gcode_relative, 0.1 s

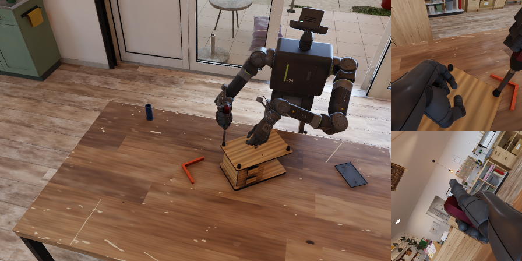R 538 -268 1138, 60 75 28, 76 -64 10, 0, tips 67 96 77, 21 34 81, 5 28 68, -11 27 63, -27 37 72. L 511 -200 992, 0 -57 -82, -100 -1 0, 5, tips 17 -32 106, 18 -62 108, 6 -43 74, -10 -41 66, -21 -39 59. Base. Camera 1603 -136 2065, -70 -20 -69, -27 96 -1

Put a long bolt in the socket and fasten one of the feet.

T1 G91 G1 X0.0 Y-0.2 Z-1.7
T2 G91 G1 X0.0 Y0.0 Z0.0 A0.0 B0.0 C0.0 S5.5
